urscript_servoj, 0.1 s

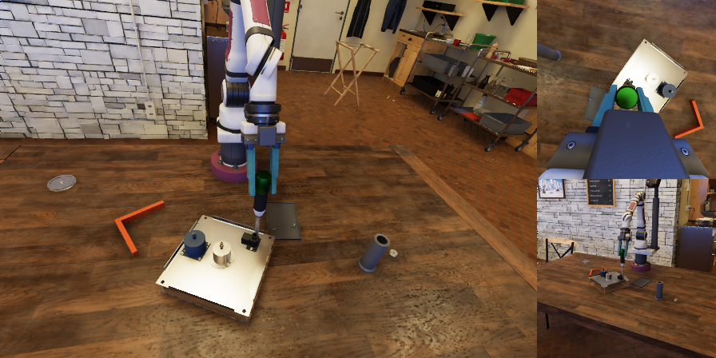R joints -4 2 123 -11 41 -11, 371 28 986, 35 3 -94, 8 -100 0, 34. Camera 755 -66 1329, -75 20 -62, 17 98 11
servoj([-0.0749, 0.0372, 2.1405, -0.1835, 0.7126, -0.1900])
rq_move(147)

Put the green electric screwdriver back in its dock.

servoj([-0.0755, 0.0228, 2.1275, -0.2003, 0.7461, -0.1927])
rq_move(253)
